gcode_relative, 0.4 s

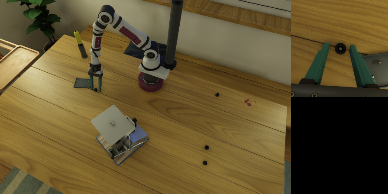R 217 -297 24, 45 8 -89, 17 -99 -1, 42. Camera 768 315 1054, -51 -23 -83, -41 91 -1

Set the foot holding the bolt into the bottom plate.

G91 G1 X0.0 Y0.0 Z0.0 A0.0 B0.0 C0.0 S0.1
